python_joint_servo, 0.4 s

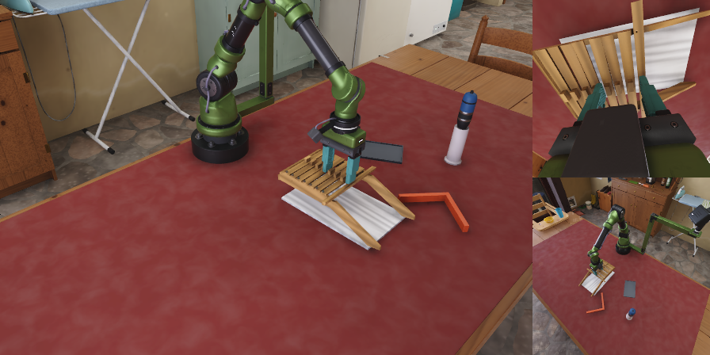R joints -18 24 -14 105 -9 61 -108, 407 46 100, 1 0 -100, 100 4 1, 59. Camera 985 -755 771, -59 56 -58, 69 73 1
arm.servo_j([-0.315, 0.421, -0.249, 1.831, -0.157, 1.059, -1.882])
arm.gripper.move(0.059)

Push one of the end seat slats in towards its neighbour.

arm.servo_j([-0.317, 0.381, -0.251, 1.800, -0.199, 1.143, -1.898])
arm.gripper.move(0.049)
